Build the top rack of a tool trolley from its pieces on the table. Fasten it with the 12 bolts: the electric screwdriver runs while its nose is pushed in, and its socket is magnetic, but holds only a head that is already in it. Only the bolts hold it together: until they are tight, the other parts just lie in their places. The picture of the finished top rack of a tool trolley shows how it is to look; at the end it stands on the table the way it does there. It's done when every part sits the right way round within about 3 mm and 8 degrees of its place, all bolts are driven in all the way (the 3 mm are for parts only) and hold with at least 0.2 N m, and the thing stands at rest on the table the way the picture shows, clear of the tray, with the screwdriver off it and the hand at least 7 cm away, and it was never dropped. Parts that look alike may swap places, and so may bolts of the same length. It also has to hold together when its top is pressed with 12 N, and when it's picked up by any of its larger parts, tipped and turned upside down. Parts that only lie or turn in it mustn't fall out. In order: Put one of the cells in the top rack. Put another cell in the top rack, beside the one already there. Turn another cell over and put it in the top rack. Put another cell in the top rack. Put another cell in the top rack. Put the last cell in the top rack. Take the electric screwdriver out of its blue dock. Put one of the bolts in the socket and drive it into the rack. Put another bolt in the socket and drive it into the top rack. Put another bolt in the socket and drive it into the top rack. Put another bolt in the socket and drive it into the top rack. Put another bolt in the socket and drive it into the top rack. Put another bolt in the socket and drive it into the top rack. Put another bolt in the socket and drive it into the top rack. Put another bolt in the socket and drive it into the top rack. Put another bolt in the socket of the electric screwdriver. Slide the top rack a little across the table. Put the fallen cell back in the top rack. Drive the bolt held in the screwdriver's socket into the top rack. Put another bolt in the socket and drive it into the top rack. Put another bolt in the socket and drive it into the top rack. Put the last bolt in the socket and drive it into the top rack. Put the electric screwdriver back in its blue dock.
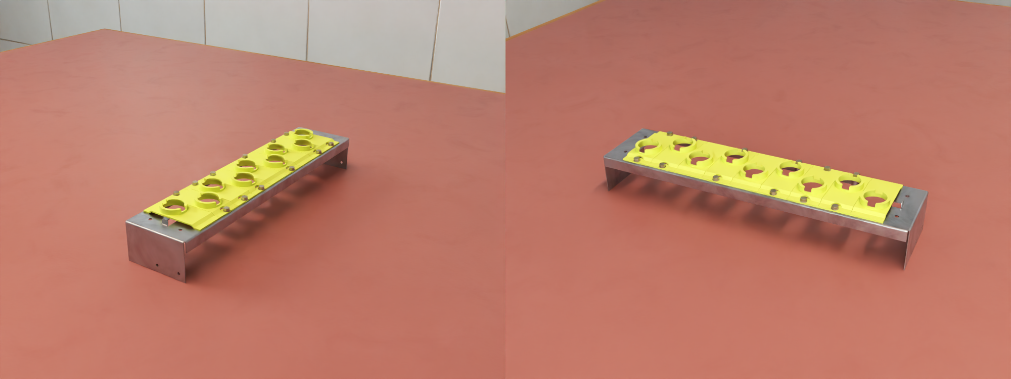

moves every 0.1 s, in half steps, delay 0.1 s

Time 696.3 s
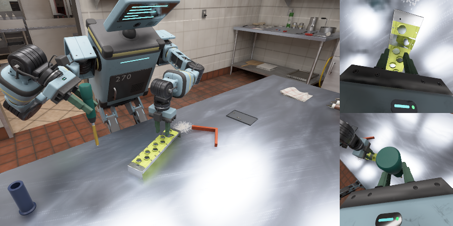C530 R440578391572569496495500400030e356593427 L491635438500600500587500450038e529587505

hold
L500500500500500500495
L500504500
L498508499500498500500
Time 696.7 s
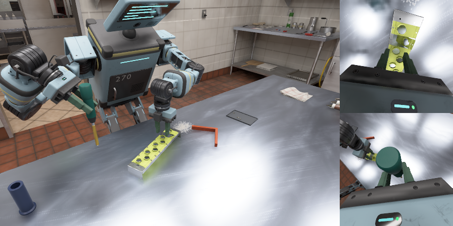C530 R440578391572569496495500400030e356593427 L491635438500600500587500450033e529587505

L498514499
L498518499
L498518499
L500514500
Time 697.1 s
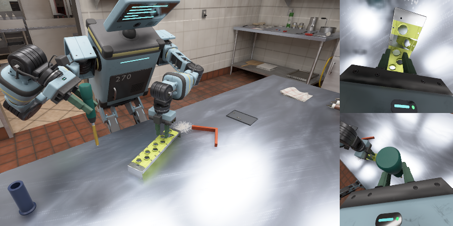C530 R440578391572569496495500400030e356593427 L491639438500600501587500451033e528588505

L500510500
hold
L500502500
L500500500500498500487
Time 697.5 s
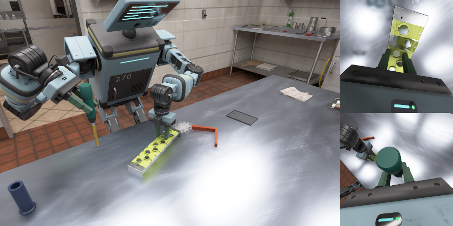C530 R440578391572569496495500400030e356593427 L491640438500600500587500451033e528589505

hold
L500500500500500500500
hold
hold
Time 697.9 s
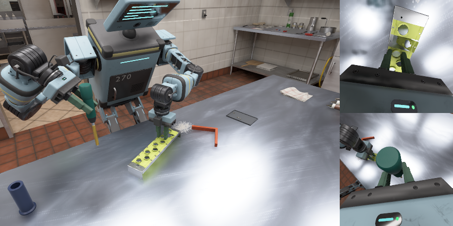C530 R440578391572569496495500400030e356593427 L491641438500600500588500452026e528589505

hold
hold
hold
hold
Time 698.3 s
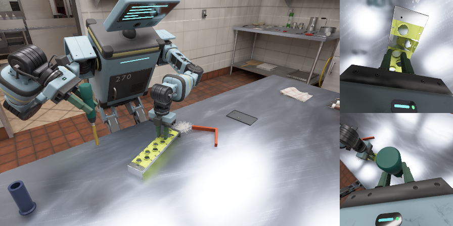C530 R440578391572569496495500400030e356593427 L491641438500600500588500452026e528589505

hold
hold
hold
hold
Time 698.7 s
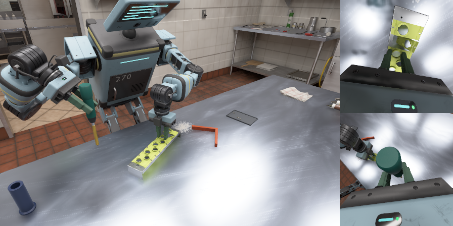C530 R440578391572569496495500400030e356593427 L491641438500600500588500452026e528589505

hold
hold
hold
hold
hold
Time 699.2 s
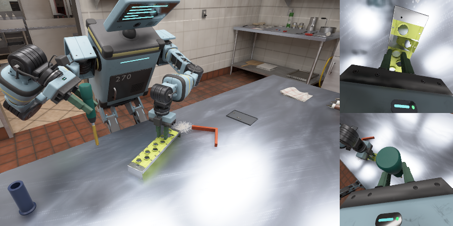C530 R440578391572569496495500400030e356593427 L491641438500600500588500452026e528589505

hold
L502500501
L503500499
L507500497
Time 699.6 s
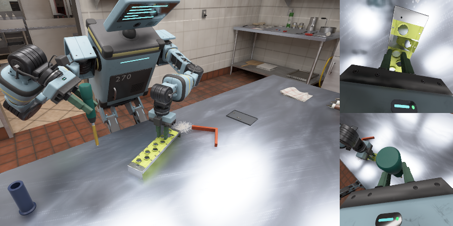C530 R440578391572569496495500400030e356593427 L491640438500600500588500452026e528589505

L511500495
L512500493
L512500493
L512500493
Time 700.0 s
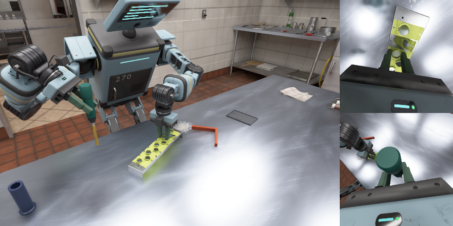C530 R440578391572569496495500400030e356593427 L493640437500600501588501452026e528589505

L512500493
L512500493
L512500493
L512500493
